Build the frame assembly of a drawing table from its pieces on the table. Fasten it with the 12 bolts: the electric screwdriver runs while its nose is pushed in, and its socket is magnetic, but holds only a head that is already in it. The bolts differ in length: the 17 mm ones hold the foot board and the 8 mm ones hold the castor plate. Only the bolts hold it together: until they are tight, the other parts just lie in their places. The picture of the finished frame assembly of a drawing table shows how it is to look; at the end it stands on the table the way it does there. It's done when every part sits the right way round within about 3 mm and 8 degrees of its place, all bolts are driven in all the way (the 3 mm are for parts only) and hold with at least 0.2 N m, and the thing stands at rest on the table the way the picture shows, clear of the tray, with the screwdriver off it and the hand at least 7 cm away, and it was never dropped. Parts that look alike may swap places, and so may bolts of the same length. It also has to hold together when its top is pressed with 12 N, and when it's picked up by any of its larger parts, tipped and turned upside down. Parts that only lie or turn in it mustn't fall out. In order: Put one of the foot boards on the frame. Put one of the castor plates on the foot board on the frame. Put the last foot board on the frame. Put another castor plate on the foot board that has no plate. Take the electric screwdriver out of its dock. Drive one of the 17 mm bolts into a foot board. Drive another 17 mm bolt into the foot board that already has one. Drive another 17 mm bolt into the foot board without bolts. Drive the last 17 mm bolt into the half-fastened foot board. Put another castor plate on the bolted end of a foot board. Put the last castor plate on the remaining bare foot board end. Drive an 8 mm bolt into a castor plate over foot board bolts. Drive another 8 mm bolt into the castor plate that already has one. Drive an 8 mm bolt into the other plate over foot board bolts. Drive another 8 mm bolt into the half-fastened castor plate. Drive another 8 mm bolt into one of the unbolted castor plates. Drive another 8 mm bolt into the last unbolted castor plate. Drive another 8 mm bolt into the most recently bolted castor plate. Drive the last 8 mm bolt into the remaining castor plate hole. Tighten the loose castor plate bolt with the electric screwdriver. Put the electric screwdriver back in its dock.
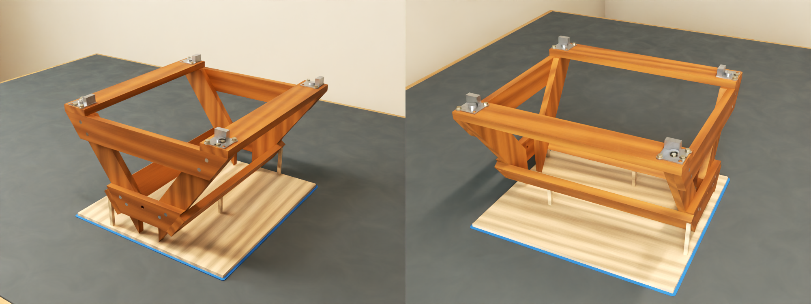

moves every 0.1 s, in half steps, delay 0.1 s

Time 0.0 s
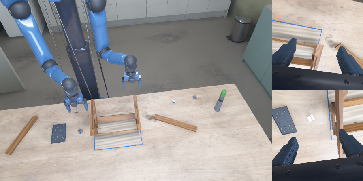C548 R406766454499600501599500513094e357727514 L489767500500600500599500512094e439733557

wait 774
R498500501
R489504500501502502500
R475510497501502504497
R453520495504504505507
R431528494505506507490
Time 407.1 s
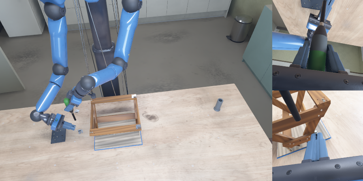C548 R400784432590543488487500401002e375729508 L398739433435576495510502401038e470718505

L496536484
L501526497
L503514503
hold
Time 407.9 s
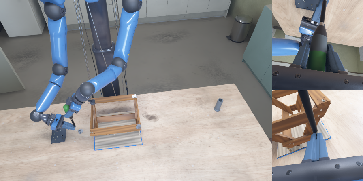C548 R400783432590543488487500401002e375729508 L397745432435576494511501401038e471719505

hold
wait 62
L502498499
L502500499
hold
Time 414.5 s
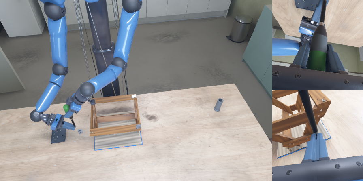C548 R400783432590543488487500401002e375729508 L398745431435576494511501401038e471719505

L501500502
L501500502
L501500502
L501500502
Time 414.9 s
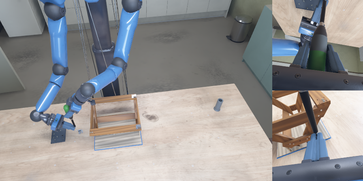C548 R400784432590543488487500401002e375729508 L398745431435576493511501401038e471719505

L501500502
L501500502
L501500502500496500500
L502500499500492500500
L502500499500490500500
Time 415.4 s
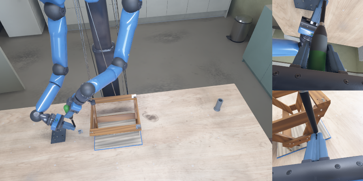C548 R400784432589543488487500401002e375729508 L398745431435576491514501401038e471719506

L500500500500488500500
L500500500500486500500
L500500500500488500500
L501498502500492500500
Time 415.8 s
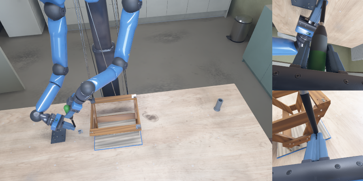C548 R400784432590543488487500401002e375729508 L398746431437576485524501403038e471721508

hold
hold
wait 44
R500500500500502500514
R500500500500502500507
